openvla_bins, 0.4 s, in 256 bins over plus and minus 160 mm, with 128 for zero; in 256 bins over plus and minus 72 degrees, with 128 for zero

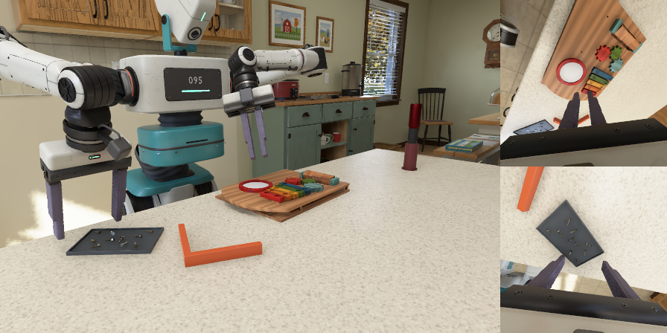R -300 103 595, -22 86 46, -69 19 -69, 91. L 21 -33 796, 16 96 -22, 97 -19 -14, 20. Base. Camera 283, -2 -97 -25

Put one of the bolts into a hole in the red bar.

128 135 129 128 129 129 167 75 134 85 123 148 124 33 128 128 128
